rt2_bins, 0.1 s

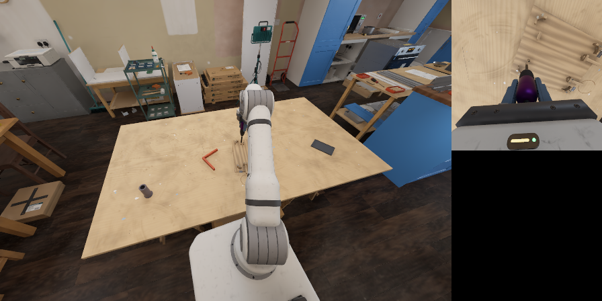R 715 -237 173, 1 0 -100, -98 -19 -1, 35. Base. Head -19 48. Camera -2 125 824, 64 -21 -74, -32 -95 0

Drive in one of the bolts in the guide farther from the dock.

0 128 128 127 128 128 128 254 128 128 128 128 128
